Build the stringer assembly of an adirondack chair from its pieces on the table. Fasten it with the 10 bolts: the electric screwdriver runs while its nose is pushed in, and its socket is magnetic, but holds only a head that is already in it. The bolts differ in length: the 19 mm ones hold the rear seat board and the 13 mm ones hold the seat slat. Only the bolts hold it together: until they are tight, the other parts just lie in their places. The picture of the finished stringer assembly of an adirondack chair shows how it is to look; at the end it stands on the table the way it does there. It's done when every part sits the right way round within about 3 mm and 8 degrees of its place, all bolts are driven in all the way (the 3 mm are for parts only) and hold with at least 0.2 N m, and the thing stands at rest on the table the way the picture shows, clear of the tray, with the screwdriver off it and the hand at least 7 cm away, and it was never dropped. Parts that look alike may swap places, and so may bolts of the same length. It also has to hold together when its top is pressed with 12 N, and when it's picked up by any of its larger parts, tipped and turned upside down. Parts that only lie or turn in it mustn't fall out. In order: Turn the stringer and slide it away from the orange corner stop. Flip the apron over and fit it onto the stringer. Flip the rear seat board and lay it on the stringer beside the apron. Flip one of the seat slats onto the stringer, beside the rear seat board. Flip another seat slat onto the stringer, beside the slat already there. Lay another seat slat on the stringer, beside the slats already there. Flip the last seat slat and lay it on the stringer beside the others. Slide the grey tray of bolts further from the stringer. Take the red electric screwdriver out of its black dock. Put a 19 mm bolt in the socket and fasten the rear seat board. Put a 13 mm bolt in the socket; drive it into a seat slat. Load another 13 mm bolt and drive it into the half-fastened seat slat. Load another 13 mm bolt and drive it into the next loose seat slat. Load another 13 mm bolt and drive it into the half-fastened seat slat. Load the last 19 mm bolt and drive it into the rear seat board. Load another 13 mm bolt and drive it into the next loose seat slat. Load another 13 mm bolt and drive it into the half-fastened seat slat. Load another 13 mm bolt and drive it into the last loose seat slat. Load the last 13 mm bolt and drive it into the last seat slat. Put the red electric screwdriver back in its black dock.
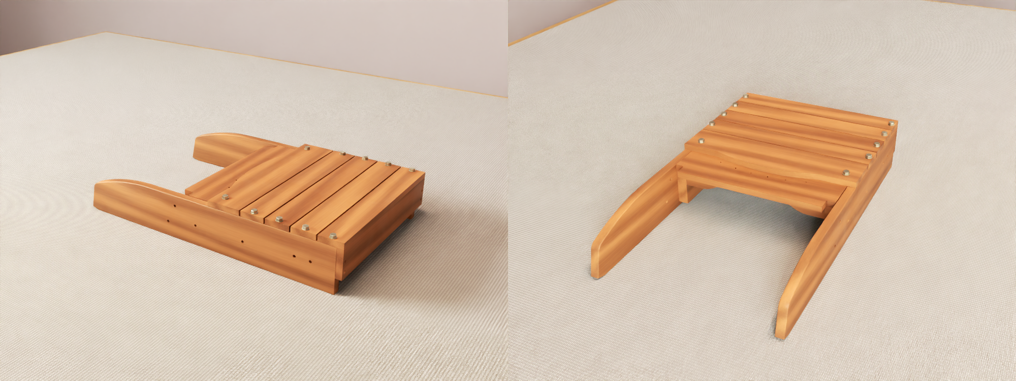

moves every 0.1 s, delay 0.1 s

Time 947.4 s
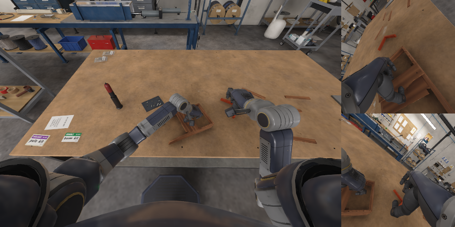C555 R569604336499594534499466594033t515514609i515580609m506544574r490540566l479539560e591624249 L536651344494600504407496463033t516486609i515420610m506456574r490460566l479461559e453617289 E500555

L525493511
L527494512
L525494511500500499500
L520495508
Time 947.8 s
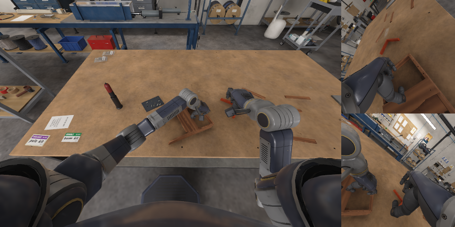C555 R569604336499594534499466594033t515514609i515580609m506544574r490540566l479539560e591624249 L547649350494600504407495463033t516486609i515420610m506456574r490460566l479461559e461610295 E500555

L514496506
L506498503
hold
hold
